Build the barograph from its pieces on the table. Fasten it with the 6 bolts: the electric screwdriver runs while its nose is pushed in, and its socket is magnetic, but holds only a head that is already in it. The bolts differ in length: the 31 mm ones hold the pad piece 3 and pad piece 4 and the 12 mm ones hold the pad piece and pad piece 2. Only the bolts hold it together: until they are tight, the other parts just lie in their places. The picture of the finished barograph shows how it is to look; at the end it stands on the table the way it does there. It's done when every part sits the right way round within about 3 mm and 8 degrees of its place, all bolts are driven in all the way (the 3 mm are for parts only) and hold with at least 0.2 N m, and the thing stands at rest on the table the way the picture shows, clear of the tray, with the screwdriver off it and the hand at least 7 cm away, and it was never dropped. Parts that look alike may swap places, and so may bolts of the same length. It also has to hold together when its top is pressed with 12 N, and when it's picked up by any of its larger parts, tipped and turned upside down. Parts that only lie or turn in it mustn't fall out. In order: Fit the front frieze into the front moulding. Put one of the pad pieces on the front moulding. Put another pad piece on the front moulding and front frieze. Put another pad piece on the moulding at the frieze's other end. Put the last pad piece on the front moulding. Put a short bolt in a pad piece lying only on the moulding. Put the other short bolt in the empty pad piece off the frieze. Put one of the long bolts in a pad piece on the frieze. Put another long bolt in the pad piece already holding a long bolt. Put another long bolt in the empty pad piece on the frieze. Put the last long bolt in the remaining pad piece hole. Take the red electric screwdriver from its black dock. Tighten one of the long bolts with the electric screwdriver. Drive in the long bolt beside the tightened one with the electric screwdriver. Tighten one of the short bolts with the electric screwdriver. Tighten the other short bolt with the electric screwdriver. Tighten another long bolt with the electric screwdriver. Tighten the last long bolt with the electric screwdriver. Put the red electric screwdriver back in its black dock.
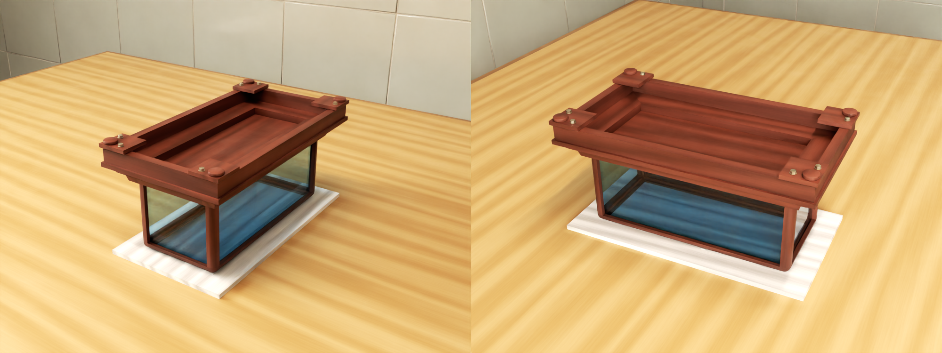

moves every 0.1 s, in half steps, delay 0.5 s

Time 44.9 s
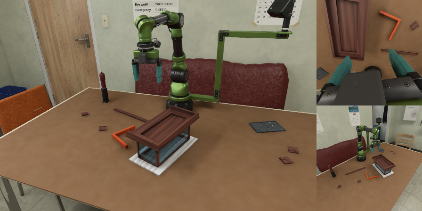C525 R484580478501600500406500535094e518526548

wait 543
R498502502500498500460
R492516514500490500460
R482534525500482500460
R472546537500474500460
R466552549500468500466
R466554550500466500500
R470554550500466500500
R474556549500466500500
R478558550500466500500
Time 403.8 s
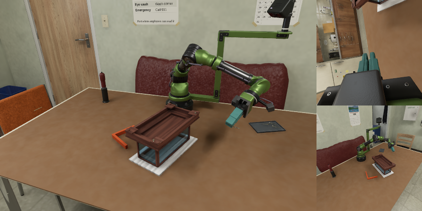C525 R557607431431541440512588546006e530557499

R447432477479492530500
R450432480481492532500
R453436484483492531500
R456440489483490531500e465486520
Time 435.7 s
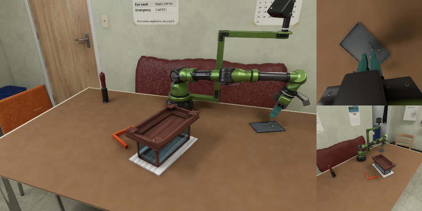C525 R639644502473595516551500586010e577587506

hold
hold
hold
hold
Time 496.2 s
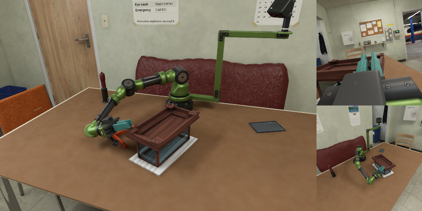C525 R465613445583463459456500410012e453607532

hold
hold
hold
hold
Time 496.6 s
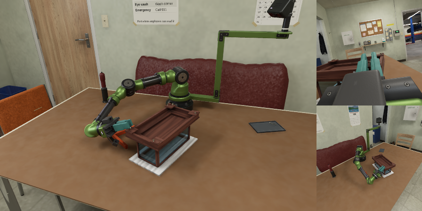C525 R465613445583463459456500410012e453607532

hold
hold
hold
hold
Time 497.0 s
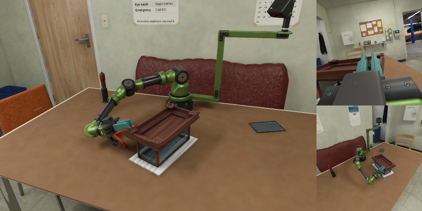C525 R465613445583463459456500410012e453607532

hold
hold
hold
hold
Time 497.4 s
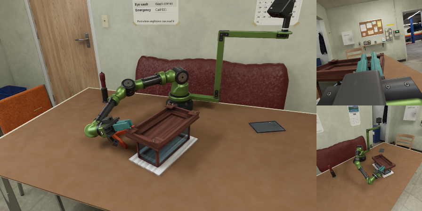C525 R465613445583463459456500410012e453607532

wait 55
R498498502
R489490508
R486474513
R499454518499494506500
R520442521498486513500
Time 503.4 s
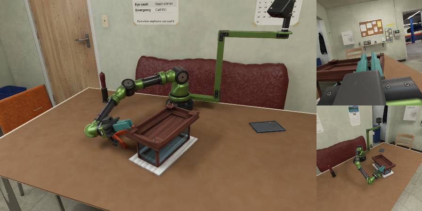C525 R465613445583463459456500410012e453607532

R545438523497478517500
R565440525497474521500
R578446527496472523500
R580454529494470523500
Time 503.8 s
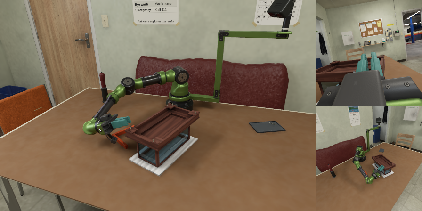C525 R464608448585464461458499409012e452603534

R580462531494470523500
R580468531494472523500
R580476529492472522500
R580480529490470522500
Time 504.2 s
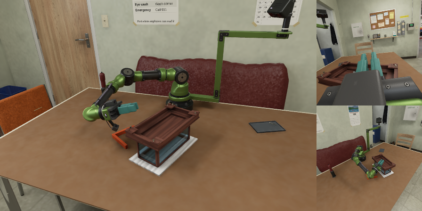C525 R479593454596479481479491403012e453590535

R578482529490470522500
R578484529490472522500
R576484528489472520500e518474485
R574486528487470520500
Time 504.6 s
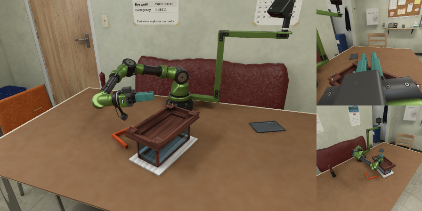C525 R495588460600494500499484401012e456578535

R574490528487470520500
R574494530487472518500e521482480
R576496532485472519500e519488481
R576498530485472519500
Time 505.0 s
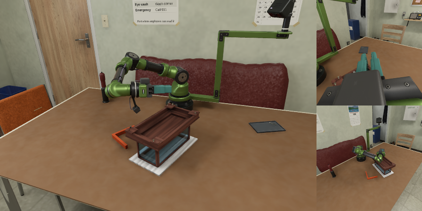C525 R512584467597511522524478406012e460571532

R574500528485472517500
R574502528483472517500
R574506528483472517500
R574510528482472515500
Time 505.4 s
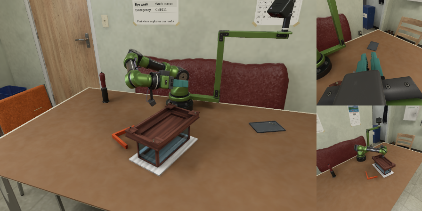C525 R529582474587529541548474416012e465566527

R575512526482472513500
R575516524480472516500
R571518522480472514500
R568518521480472512500
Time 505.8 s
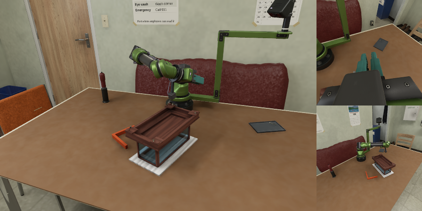C525 R547583481569547555571472435012e474560521

R568520519480472512500
R570524518480472512500
R572528518477472510500
R572530518477472508500
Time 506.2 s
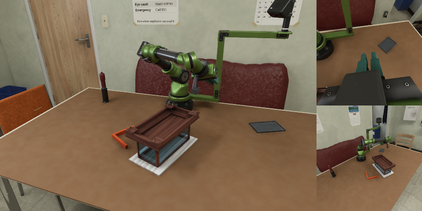C525 R561586486553561559584472454012e485555515

R574532520477474508500
R576536519477474508500
R576536517477472506500
R574538518477472506500
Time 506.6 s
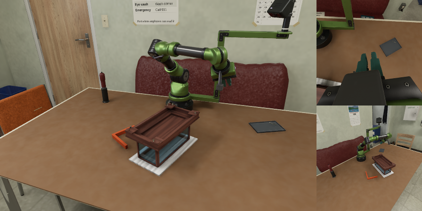C525 R577592491534574558594474479012e499552508

R572544518476472504500
R574548518476472502500
R576550515476472502500
R575550513476472502500
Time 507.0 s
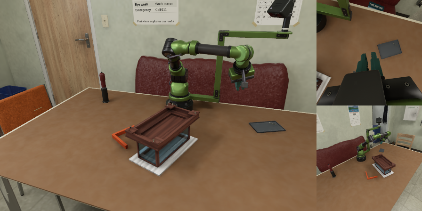C525 R594599495517585550597478504012e515552504

R574550516476472500500
R574552520476474500500
R574560518475474498500e576530503
R575568513475472498500
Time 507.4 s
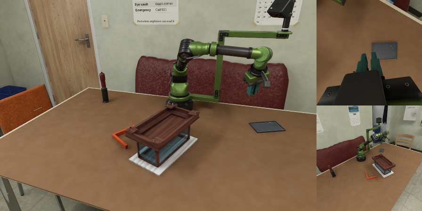C525 R612611500504594534594485532012e533553502

R575574511477474496500
R571576510479476496500
R556578507483482497500
R537576504489486498500
